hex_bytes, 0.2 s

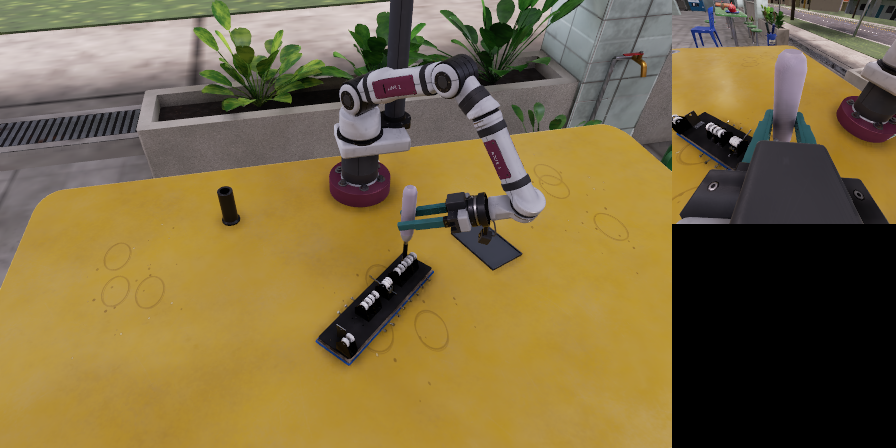R 133 703 771, -91 35 23, 25 1 97, 30. Camera 860, -2 68 73, 100 2 0

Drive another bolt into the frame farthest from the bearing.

93B8037A3800800800FFC
